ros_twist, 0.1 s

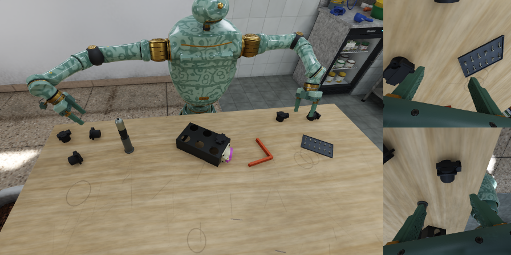R 350 -635 152, -1 44 -90, -98 -19 -8, 78. L 397 496 106, 38 -9 -92, 89 31 34, 78. Base. Camera 1100 -197 797, -69 9 -72, 12 99 1

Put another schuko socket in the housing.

right_twist: {linear: {x: -0.015, y: -0.032, z: -0.136}, angular: {x: 0.04, y: 0.19, z: -0.32}}
right_gripper: {position: 0.078}
left_twist: {linear: {x: -0.109, y: 0.181, z: -0.012}, angular: {x: -0.54, y: 0.25, z: 0.35}}
left_gripper: {position: 0.078}
cmd_vel: {linear: {x: 0.000, y: 0.000}, angular: {z: 0.00}}
